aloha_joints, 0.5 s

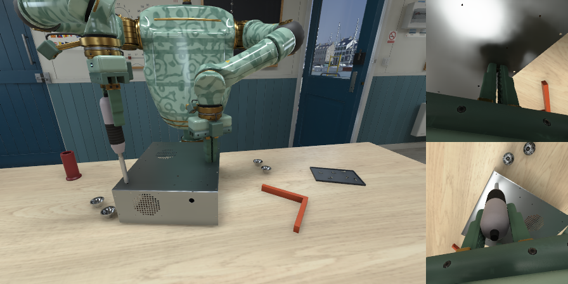R joints 99 32 -99 84 -117 100 -101, 538 -180 265, 0 1 -100, -85 -52 -1, 31. L joints 89 12 -111 84 108 -79 116, 461 32 120, 0 0 -100, -32 95 0, 5. Torso joints 370. Base. Camera 981 -32 364, -93 13 -35, 14 99 -1
[1.545, 0.208, -1.936, 1.467, 1.881, -1.382, 2.018, 0.04, 1.731, 0.567, -1.725, 1.459, -2.043, 1.746, -1.768, 0.28, 0.370, 0.000, 0.000, 0.000]

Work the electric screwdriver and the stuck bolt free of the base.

[1.540, 0.207, -1.937, 1.461, 1.877, -1.379, 2.015, 0.03, 1.732, 0.544, -1.740, 1.421, -2.029, 1.772, -1.797, 0.00, 0.370, 0.000, 0.000, 0.000]
